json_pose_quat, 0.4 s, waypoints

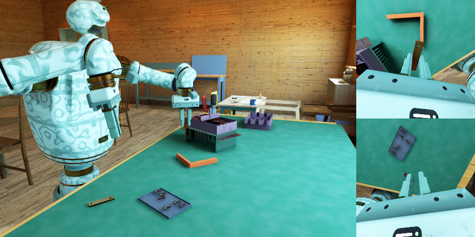R 453 -289 252, 16 8 -98, 43 -90 -1, 17. L 455 183 164, 0 0 -100, -84 -55 0, 17. Base. Camera 879 -824 445, -40 89 -23, 91 41 -1
{"right": {"position": [0.453, -0.289, 0.252], "rotation": [0.023, -0.972, -0.219, -0.086], "gripper": 0.017}, "left": {"position": [0.455, 0.183, 0.164], "rotation": [0.001, 0.879, -0.477, 0.001], "gripper": 0.017}, "base": [0.000, 0.000, 0.000]}

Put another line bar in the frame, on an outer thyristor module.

{"left": {"position": [0.509, 0.286, 0.171], "rotation": [0.001, 0.952, -0.307, 0.001], "gripper": 0.000}}
